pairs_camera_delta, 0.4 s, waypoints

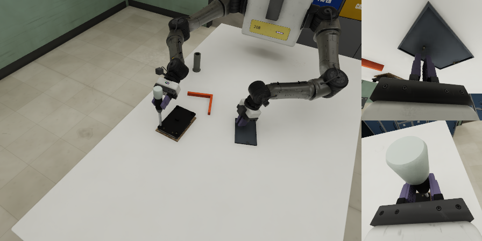R -89 -70 1006, -44 87 -23, -88 -36 32, 31. L 276 8 1107, -25 71 66, 33 71 -63, 9. Base. Camera 865, 0 -67 -74

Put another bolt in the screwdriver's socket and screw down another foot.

R: position x=-2 y=-2 z=-4 rotation rx=-0.1 ry=-0.8 rz=-0.7 grip=-31 | L: position x=+0 y=+0 z=+0 grip=+1 | base forward=+0 left=+0 turn_left=+0.0
